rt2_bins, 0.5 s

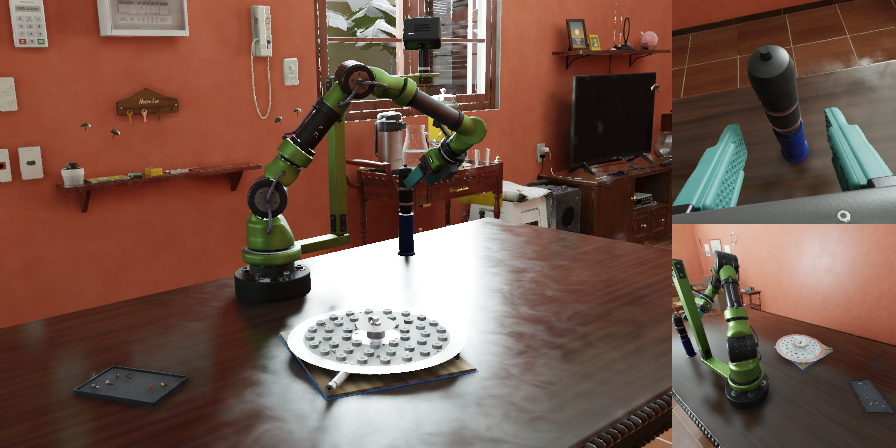R 30 435 960, -79 1 -62, 0 100 1, 64. Camera 1256 -786 1228, -77 60 -21, 62 79 -3

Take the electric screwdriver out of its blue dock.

0 102 126 106 128 128 128 81
